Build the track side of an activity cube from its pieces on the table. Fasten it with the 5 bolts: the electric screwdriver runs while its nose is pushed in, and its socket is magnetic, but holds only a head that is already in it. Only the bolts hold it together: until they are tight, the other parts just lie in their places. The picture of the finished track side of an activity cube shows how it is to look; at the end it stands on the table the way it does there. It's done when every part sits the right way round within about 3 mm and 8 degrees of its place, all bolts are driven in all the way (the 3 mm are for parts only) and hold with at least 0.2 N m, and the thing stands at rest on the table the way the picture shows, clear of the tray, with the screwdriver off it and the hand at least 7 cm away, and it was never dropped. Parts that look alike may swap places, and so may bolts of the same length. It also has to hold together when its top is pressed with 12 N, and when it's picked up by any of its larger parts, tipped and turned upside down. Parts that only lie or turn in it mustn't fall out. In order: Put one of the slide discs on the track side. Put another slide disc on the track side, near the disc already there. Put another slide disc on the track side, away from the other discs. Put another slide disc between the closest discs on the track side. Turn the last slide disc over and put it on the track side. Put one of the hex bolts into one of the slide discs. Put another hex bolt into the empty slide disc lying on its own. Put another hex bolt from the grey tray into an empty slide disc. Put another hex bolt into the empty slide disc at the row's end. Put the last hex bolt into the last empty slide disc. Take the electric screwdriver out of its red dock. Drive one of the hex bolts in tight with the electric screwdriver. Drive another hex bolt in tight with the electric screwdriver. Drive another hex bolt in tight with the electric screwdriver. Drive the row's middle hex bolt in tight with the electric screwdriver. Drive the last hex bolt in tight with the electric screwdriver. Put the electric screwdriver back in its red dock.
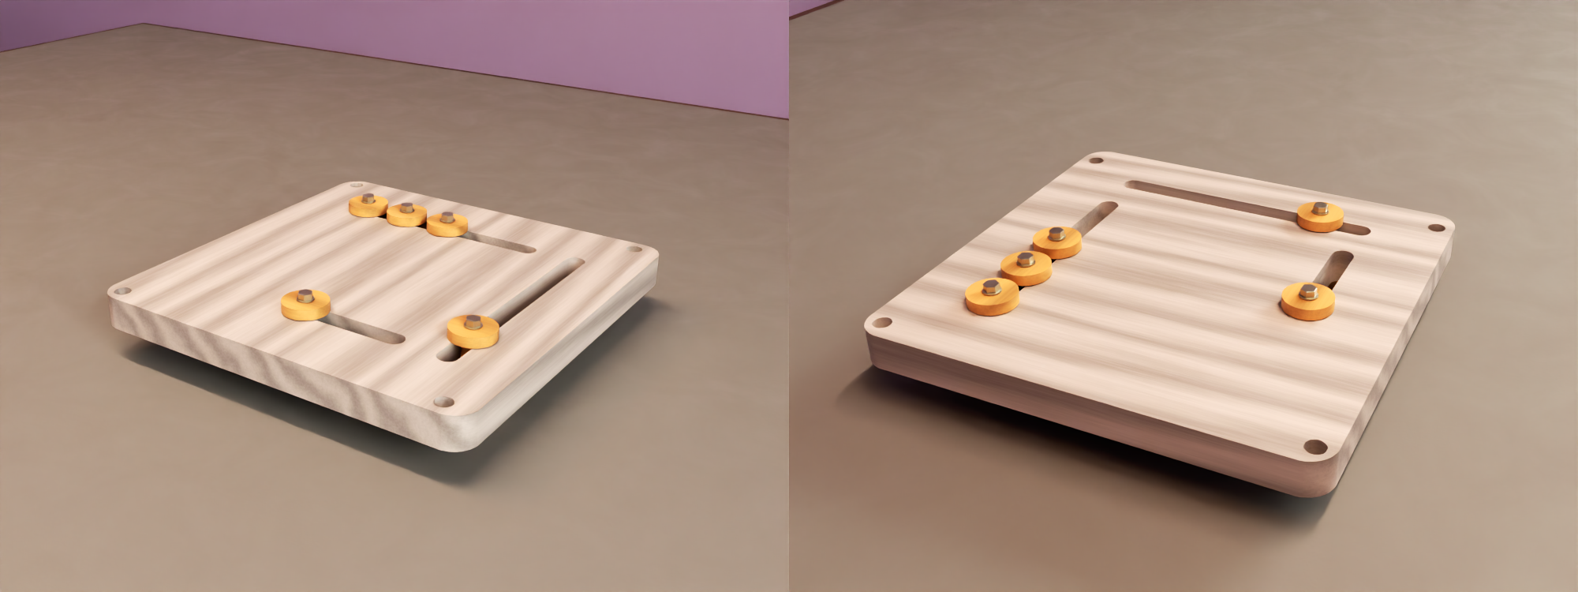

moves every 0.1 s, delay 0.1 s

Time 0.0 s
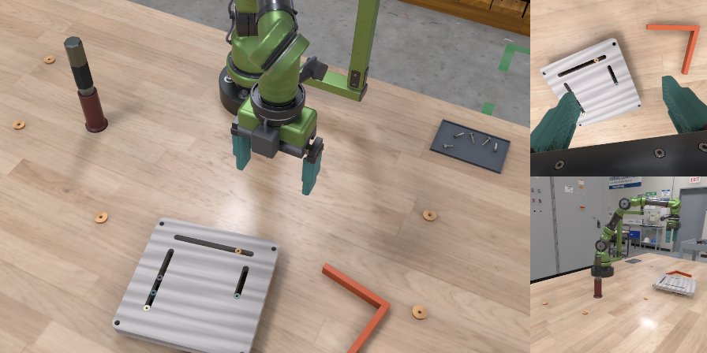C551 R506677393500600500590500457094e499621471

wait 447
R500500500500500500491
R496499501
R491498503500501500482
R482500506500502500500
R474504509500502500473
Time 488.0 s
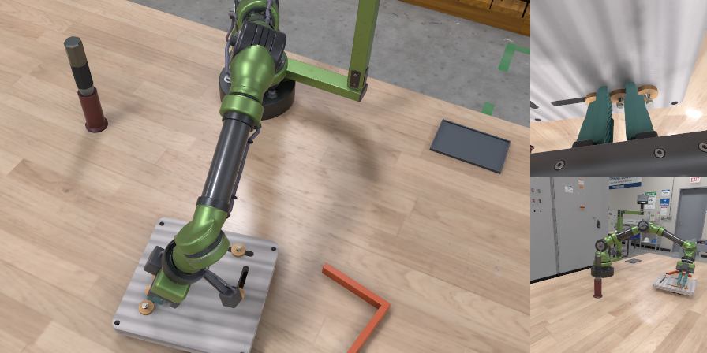C551 R458732375460590516473505404018e499655438

hold
hold
hold
hold
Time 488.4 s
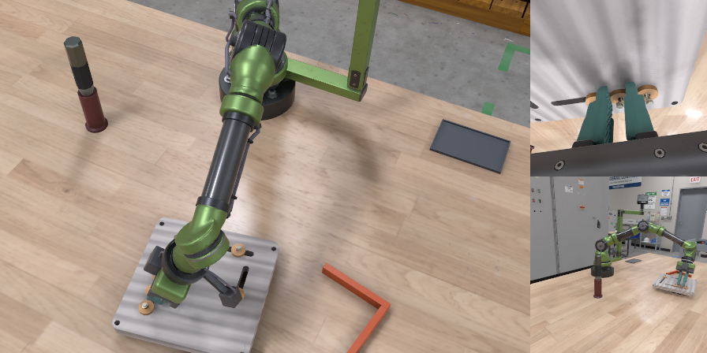C551 R458732375460590516473505404018e499655438

hold
hold
hold
hold
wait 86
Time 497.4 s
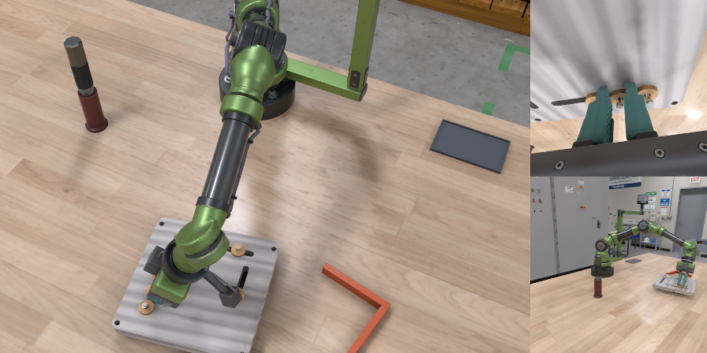C551 R458732375460590516473505404018e499655438

hold
hold
hold
hold
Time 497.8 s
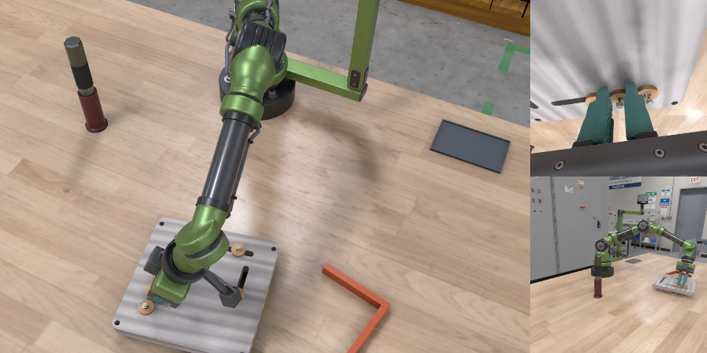C551 R458732375460590516473505404018e499655438

hold
hold
hold
hold
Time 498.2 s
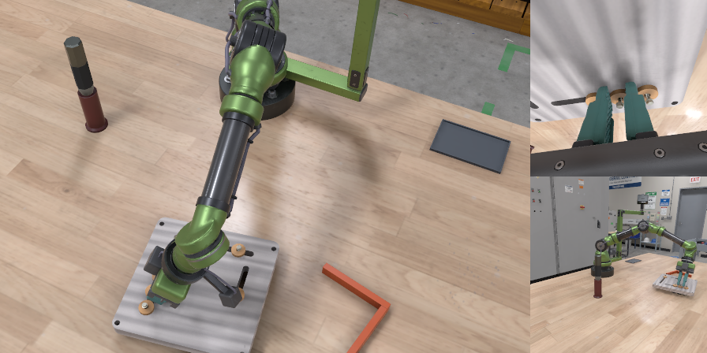C551 R458732375460590516473505404018e499655438

hold
hold
hold
hold
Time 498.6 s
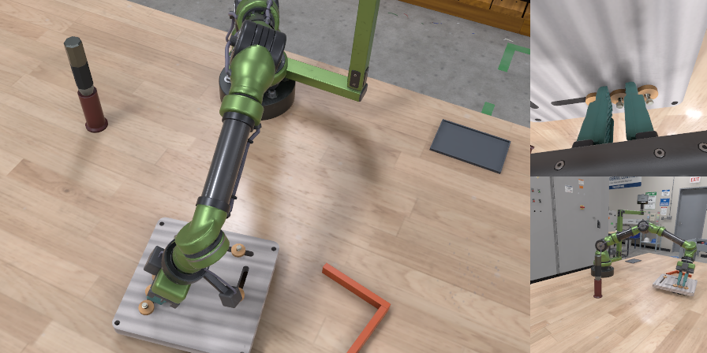C551 R458732375460590516473505404018e499655438

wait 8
R500499500
R500495500
R500489503499501499505
R499481508499503497500
R497476515498505495508
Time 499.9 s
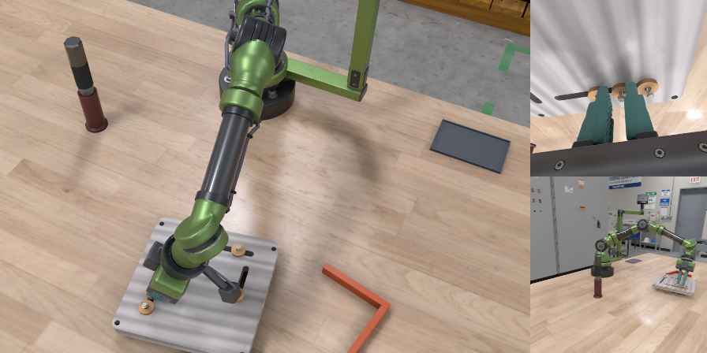C551 R458729376462591516472504404018e499654438

R495472522497507493500
R493471530496510490512
R492472536495512489500
R490475539494513488504
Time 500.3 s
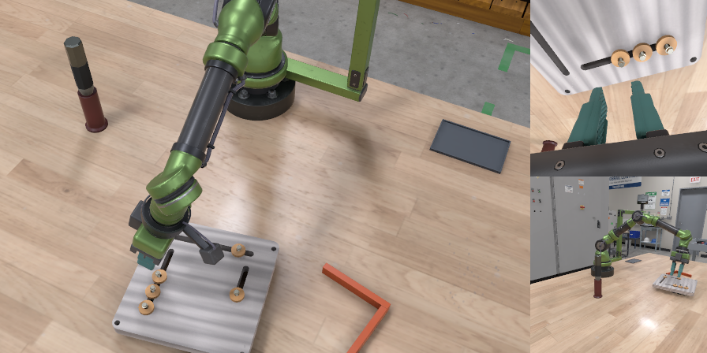C551 R456717387475596515461504408030e496641447

R490477539494513488500
R489478539493513489504
R488479539493513489500
R487480539492513489504
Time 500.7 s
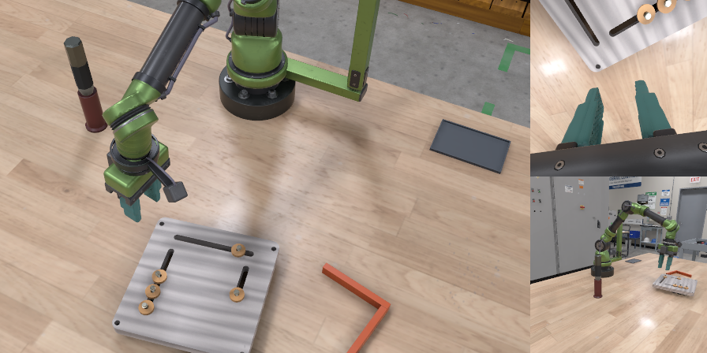C551 R451707403493600507444502417038e490627462

R488481538492513490500
R488482538491512490504
R487483539491512490500
R487483539491513491503
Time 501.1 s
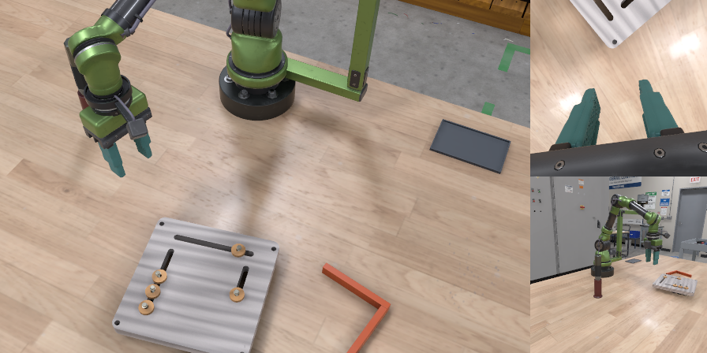C551 R445699420509599494430502428046e487618479

R488484539490513492500
R489485538489513492504
R488485537489513493500
R488486537489513493504
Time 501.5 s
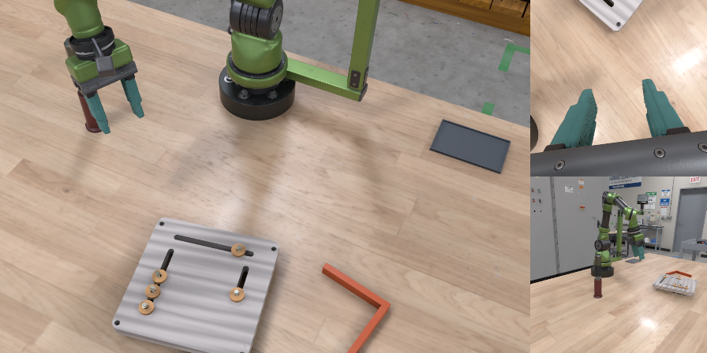C551 R440692436518595475418501443053e488613494

R488487537489512493500
R488489536489512494500
R487489535488513495500
R487490535488513496500
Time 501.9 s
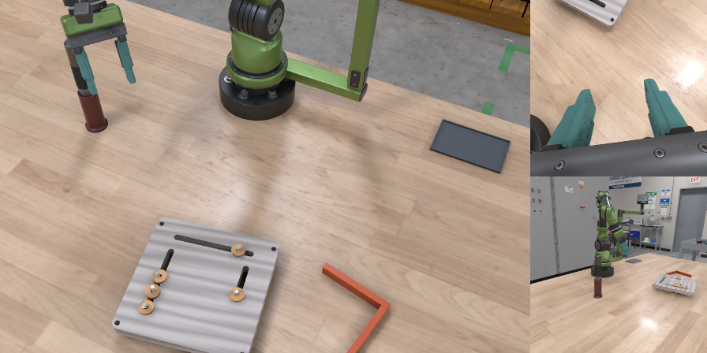C551 R434687452520587456409501459057e491612505

R486492535488513496500
R485494536488513496500
R485494536487512497500
R485495536487512498500
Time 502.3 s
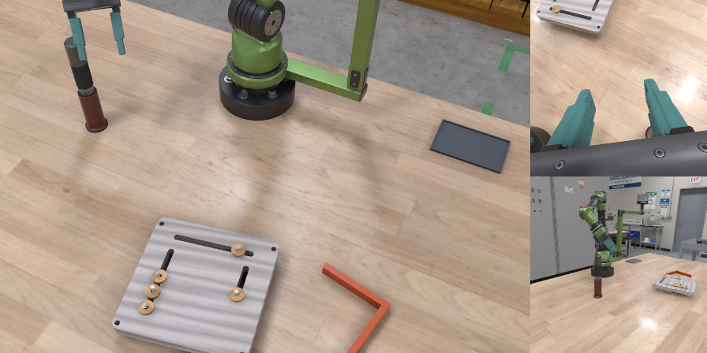C551 R428683467515576437402501478057e492612510

R485497535487513499500
R486500533487513499500
R486504532487513499500
R485509531487513500500
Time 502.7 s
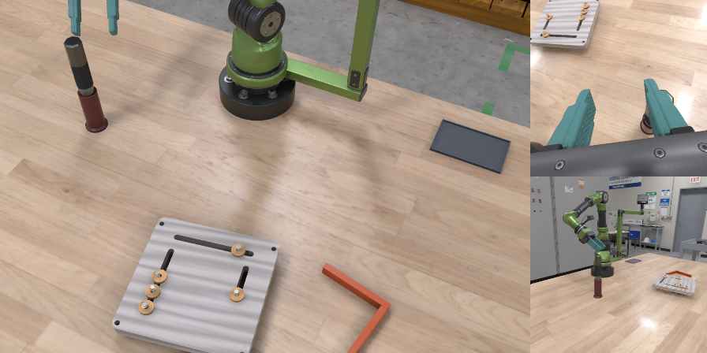C551 R422682482502562421400500497057e488612508

R485516528488512501500
R486523523490510501500
R488529515491508501500
R490529506493506501500
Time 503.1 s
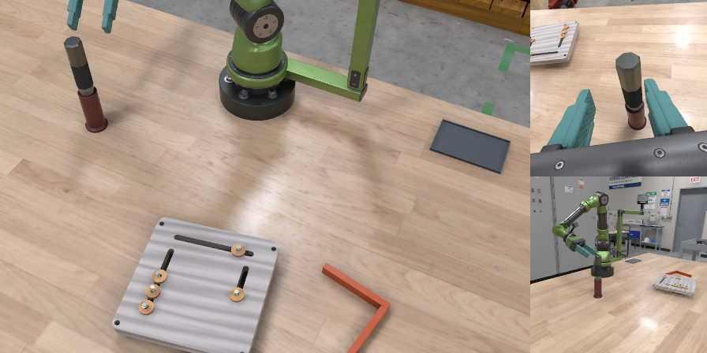C551 R415690493488547413401500514057e471616502

R493525499496504501500
R495518495
R498511494500501500500
R500505495
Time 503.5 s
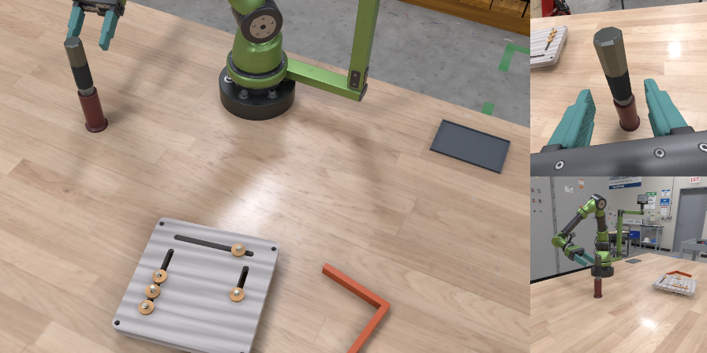C551 R412699493483542411402500519057e459622501

R500501497
hold
hold
hold
hold
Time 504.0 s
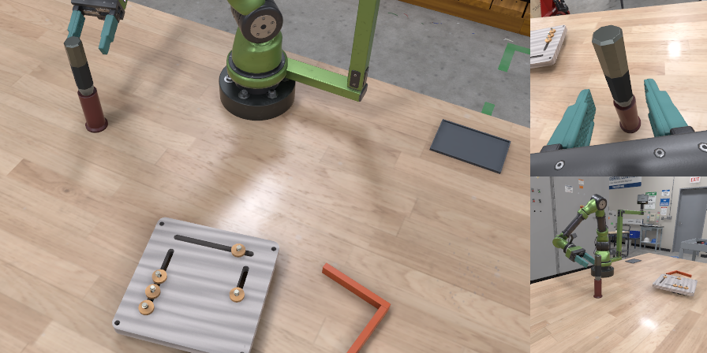C551 R412700492483542411402501519057e458622500

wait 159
R500501500500500500495
R499502497
R499504493500500500491
R498507487500501500500
R497509483500501500488
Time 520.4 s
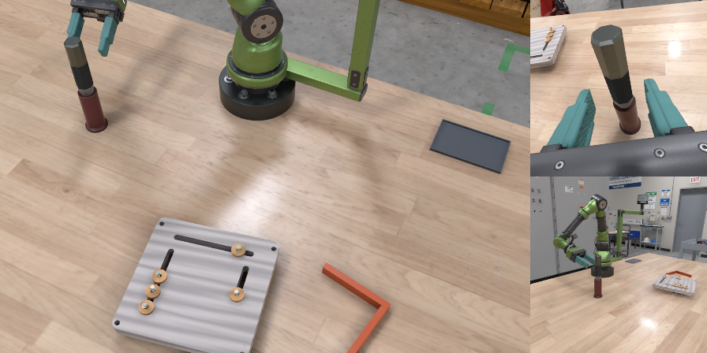C551 R412701490483542411402500519057e458622499

R496509482
R497508483
R498507487
R498505490
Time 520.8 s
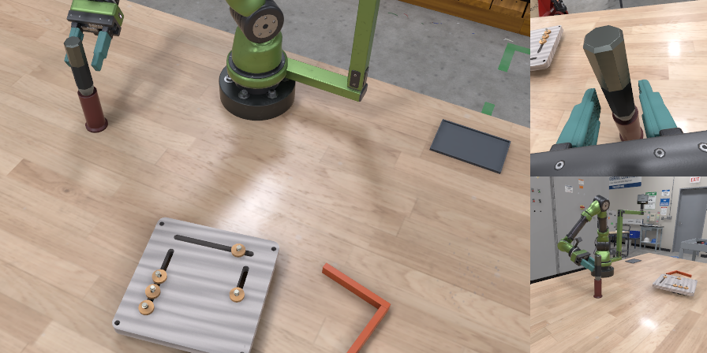C551 R411705483482542411402501520045e457624495

R498503494
R499502496500500500503
hold
hold
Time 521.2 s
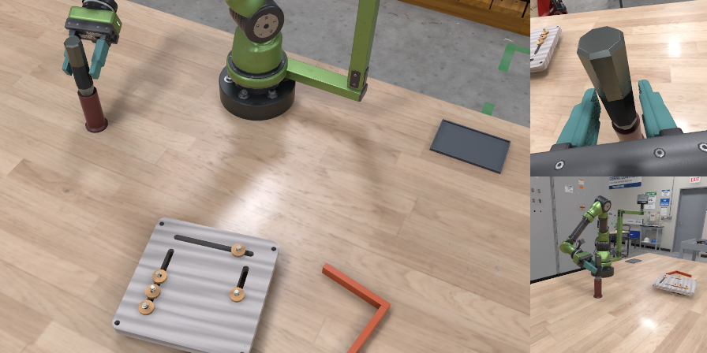C551 R410706480482542411402500520045e456624493

R500500500500500500460
R500500500500500500460
R500500500500500500460
R500500500500500500460
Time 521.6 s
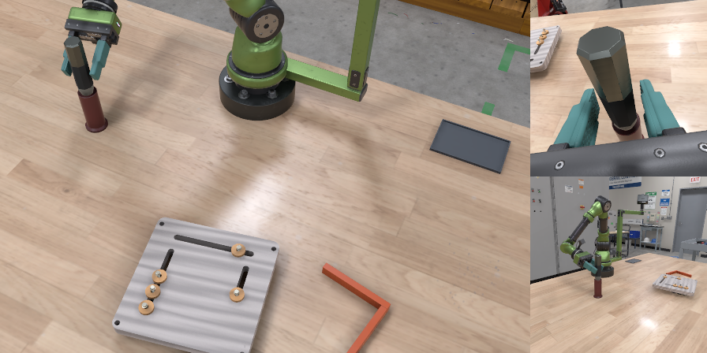C551 R410706480482542411402501520048e456625493

R500500500500500500460
R500500500500500500468
hold
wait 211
R500497500
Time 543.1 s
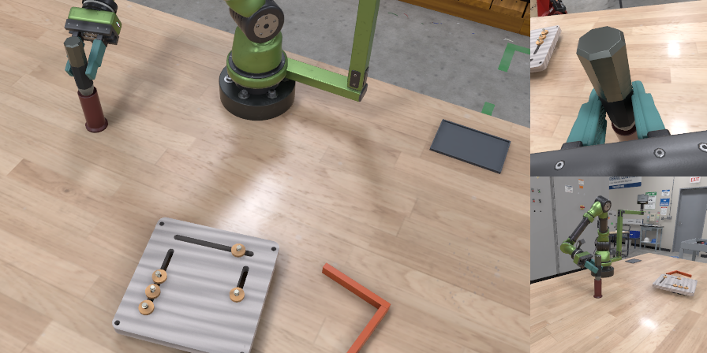C551 R410706480482542411402500520032e456625493

R500492500
R500482500
R499473500e520489501
R499467500
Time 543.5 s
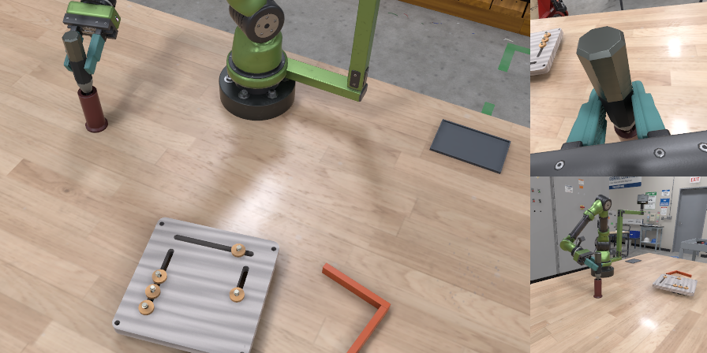C551 R410701480482543411402501520032e459623493

R500463500
R502461498
R505462495499499501500
R511466487499495501500
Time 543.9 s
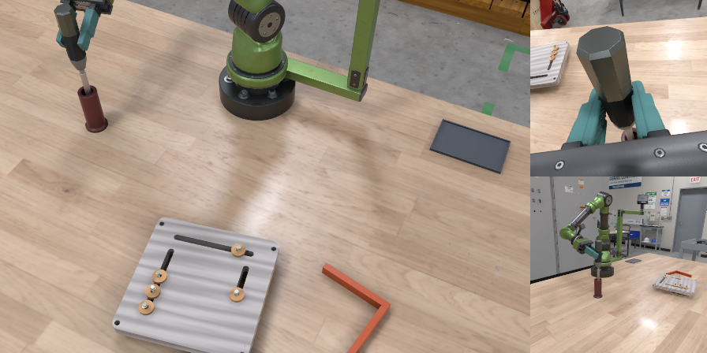C551 R411686479482542411402501520032e472616496

R517471479499492500500
R526479471500490500500
R534485464500488500500
R539491460499486500500
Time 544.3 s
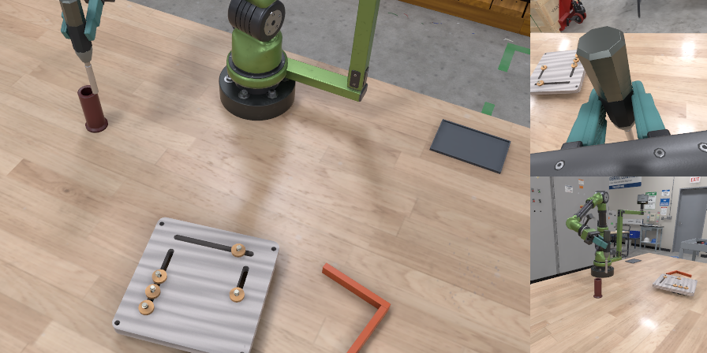C551 R420675469493543410400500507032e488612507

R540495460499486500500
R540498460500486500500
R539500460500485500500
R538502461500485500500
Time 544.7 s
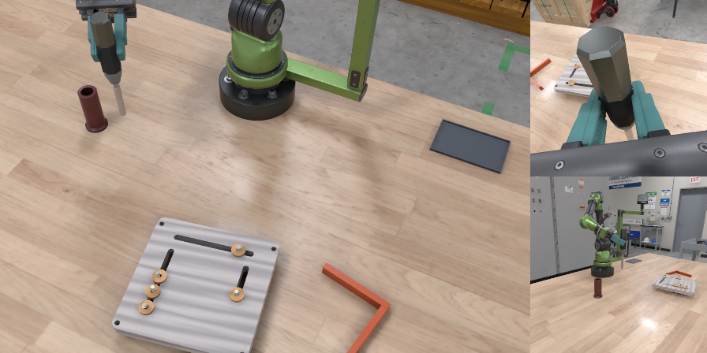C551 R437674452512542410401500486032e497612518

R538503461500486500500
R538503462500486500500
R538503462500486500500
R537503462499486499500
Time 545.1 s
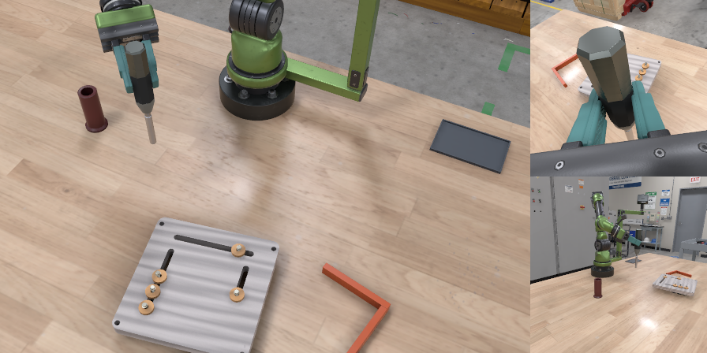C551 R454675435531543415406500466032e496612516

R536504461499486500500
R536506461500486500500
R535508462500486500500
R536510461500486500500
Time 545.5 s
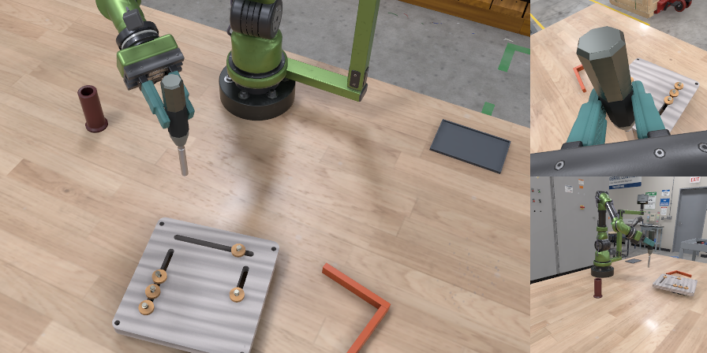C551 R470678419548543424415500447032e493612507

R536511461500486500500
R535514464500487500500
R533517468499489500500
R526518474499491500500
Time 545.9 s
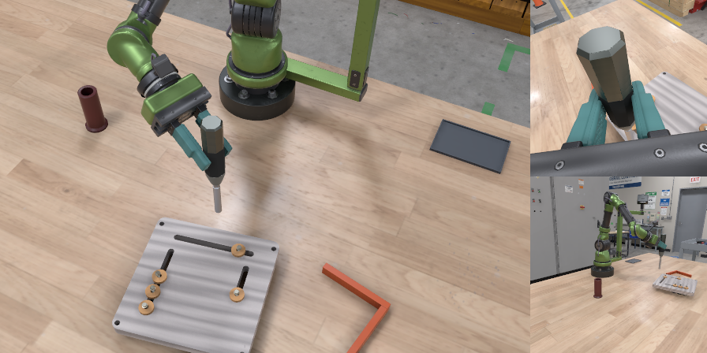C551 R486683403563543435428500431032e490613492

R518518480500493500500
R510514488500496499500
R505509494499498499500
R501504497
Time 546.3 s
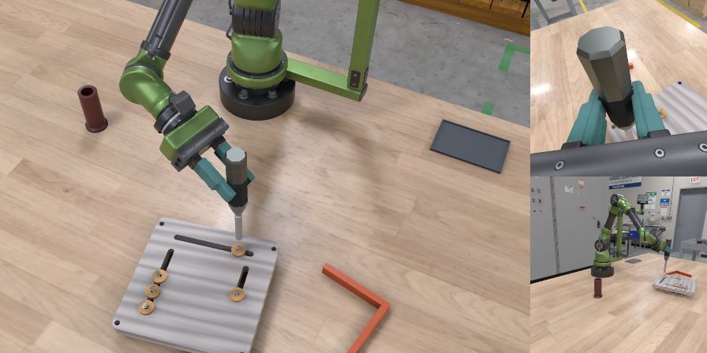C551 R493690396568543441434501425032e489617480

hold
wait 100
R500500500
R499502499
R499504497
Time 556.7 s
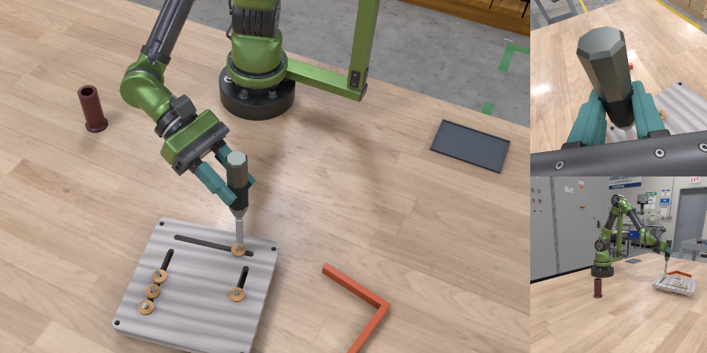C551 R493691395569543441435500424032e489618479

R499505497500500500500
R499505498e502503493
hold
R500500500
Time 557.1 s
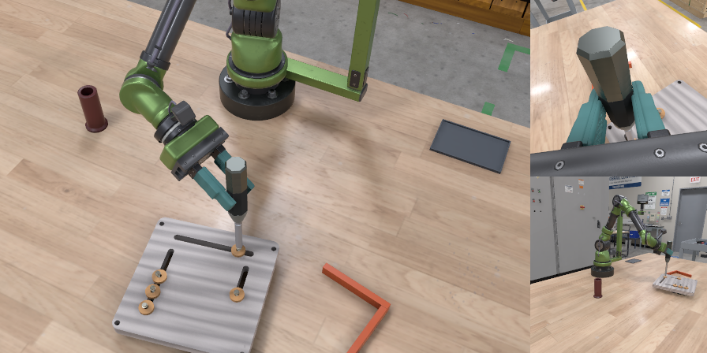C551 R493693394569543441435500424032e489619476

hold
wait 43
R501500501
R500501501
R500502501
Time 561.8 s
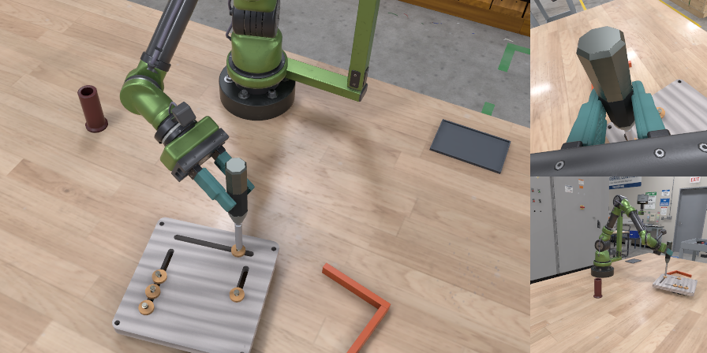C551 R493694394568543441435500424032e489619476

R499502500
R500502501
hold
hold
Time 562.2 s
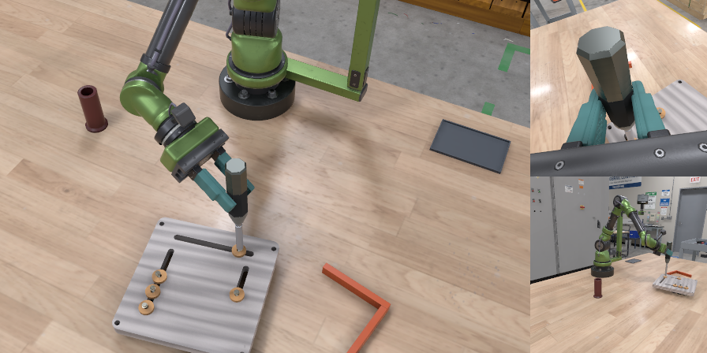C551 R493694395569542441435500424032e489619475

R499502501
hold
R498502501
hold
R498502502
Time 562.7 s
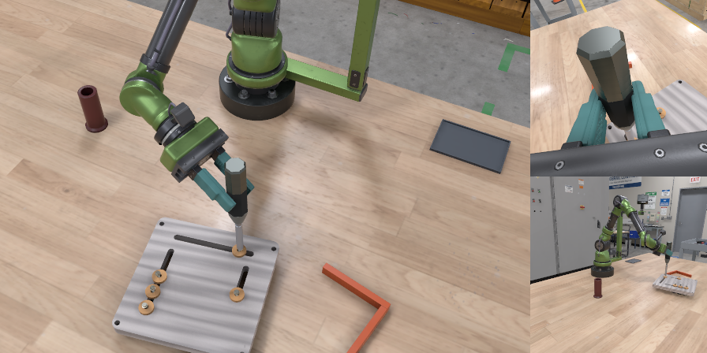C551 R493694395569541441435500424032e489619475

hold
hold
hold
hold
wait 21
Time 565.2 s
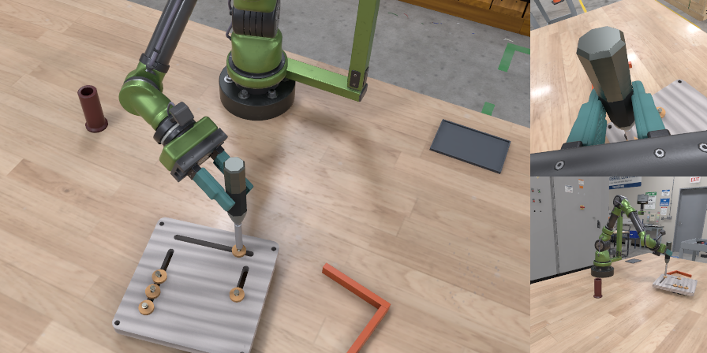C551 R493694395569541440435500424032e489619475

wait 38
R498504501
R497506502
R497507502501500501500
R498507502
R500507502
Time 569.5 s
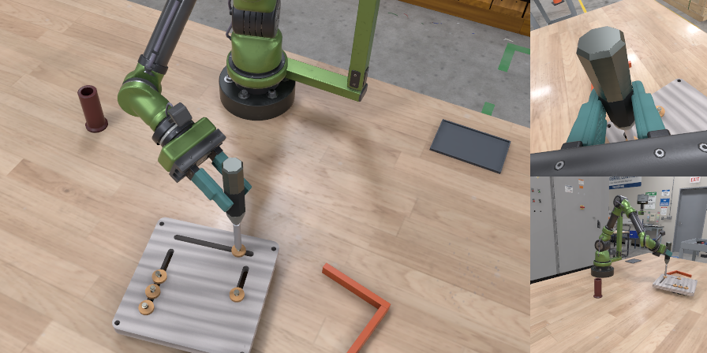C551 R492695395569540440434500425032e488619475

hold
R500504500
hold
R500502500
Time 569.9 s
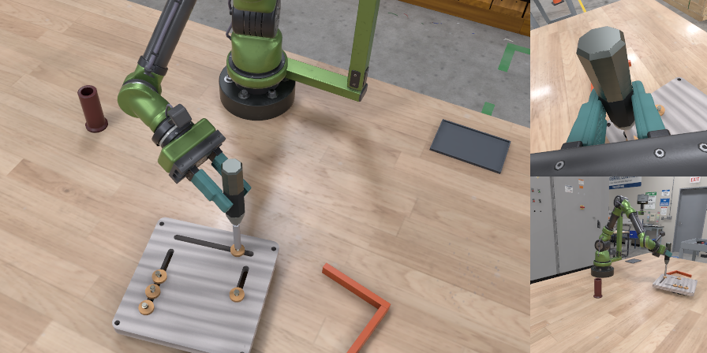C551 R492695395569541440434500424032e488620474

R500500500
R500500500
hold
hold
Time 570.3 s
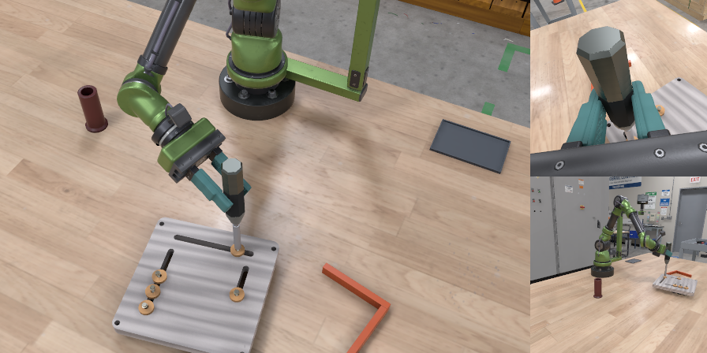C551 R492695395569541440435501424032e488619475

R500501501
hold
hold
hold
hold
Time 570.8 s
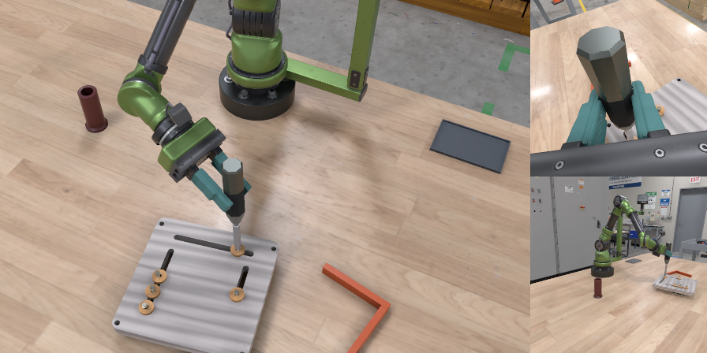C551 R492695395569541440434500424032e488619475

hold
hold
hold
hold
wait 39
